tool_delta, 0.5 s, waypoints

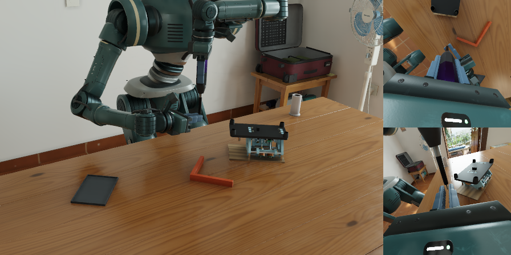R 40 551 1329, 74 14 65, 66 0 -75, 10. L 48 416 1336, 0 100 0, -15 0 -99, 32. Base. Camera 688, 2 40 91, 100 -4 0

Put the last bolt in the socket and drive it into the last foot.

R501500485500500500501 L505496499500500505468 B500500500
